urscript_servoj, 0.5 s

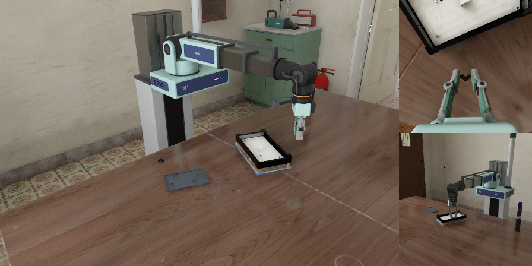R joints -2 89 122 118 0 -89 134, 749 25 98, 0 1 -100, -74 68 0, 25. Torso joints 605. Base. Camera 1399 -908 658, -72 53 -44, 61 79 -5
servoj([-0.0330, 1.5580, 0.122, 0.118, 0.0050, -1.5574, 2.3450])
rq_move(190)
set_torso([0.605])
set_base([0.000, 0.000, 0.0000])

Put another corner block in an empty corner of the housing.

servoj([0.0897, 1.5512, 0.129, 0.126, 0.0010, -1.5481, 2.7211])
rq_move(255)
